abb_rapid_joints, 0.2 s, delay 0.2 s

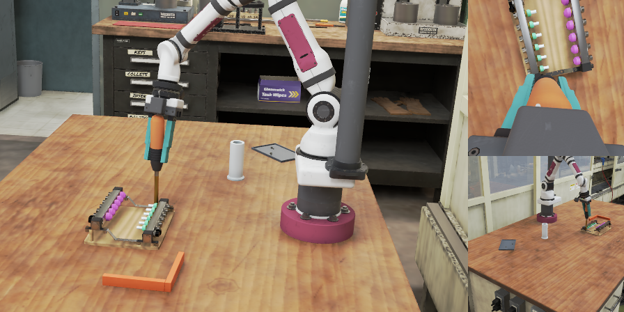R joints 15 24 111 10 54 -116, 381 -29 142, 10 28 -96, 94 -34 0, 32. Camera 150 1472 652, 3 -95 -31, -100 -5 5
MoveAbsJ [15.1,24.2,110.8,9.8,53.6,-116.4], vmax, fine, tool0;
g_MoveTo 32.3;

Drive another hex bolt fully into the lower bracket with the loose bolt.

MoveAbsJ [15.1,24.3,110.9,10.0,53.4,-116.5], vmax, fine, tool0;
g_MoveTo 0.0;
